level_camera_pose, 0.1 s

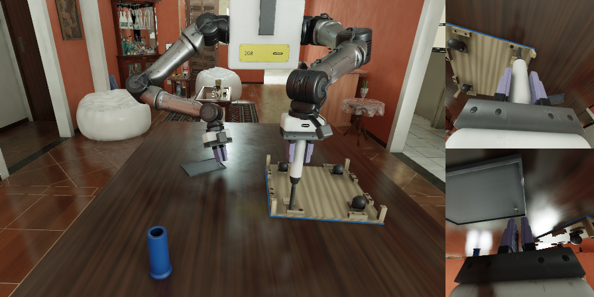R -2 425 914, 22 90 -38, 87 -1 49, 9. L 192 281 625, -1 100 -3, -100 -1 1, 30. Base. Camera 466, 0 39 92, 100 -1 0
R500606479522590462587499549009 L548570406499600497400499501030 B500500500

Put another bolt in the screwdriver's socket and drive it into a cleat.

R500606479522590462587499549010 L548571406499600497400499501001
